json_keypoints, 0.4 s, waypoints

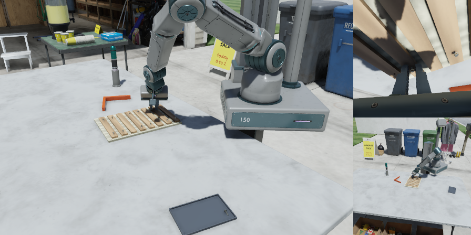R -62 -423 32, -47 -11 -87, 15 -99 4, 11. Base. Camera 1093 -254 556, -89 -5 -44, -6 100 0
{"arm": {"points": [-4.9, -410.1, 136.7, -64.1, -408.0, 31.2, -59.4, -438.6, 32.5]}, "base": [0.0, 0.0, 0.000]}

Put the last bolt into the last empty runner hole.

{"arm": {"points": [-4.0, -408.7, 142.3, -62.8, -406.5, 36.6, -58.1, -437.1, 37.9]}}
